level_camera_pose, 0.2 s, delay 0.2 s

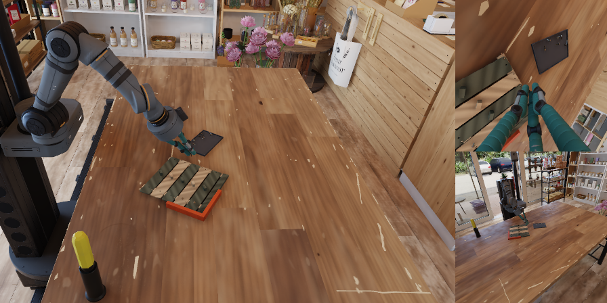R -86 737 977, 44 84 31, 2 -36 93, 9. Base. Camera 802, 4 60 80, 100 -6 0
R479684494544584531502464593009 B500500500

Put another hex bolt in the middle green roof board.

R473683475564562546522428566008
